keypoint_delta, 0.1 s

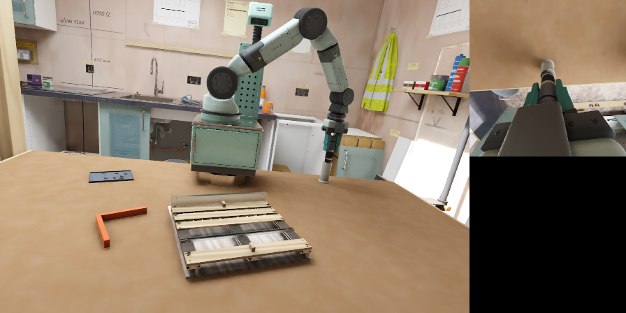R 446 245 1146, 0 100 -1, -98 0 -17, 33. Camera 1160, 3 27 96, 99 -11 0

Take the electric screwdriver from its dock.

R500500500468500495532500506
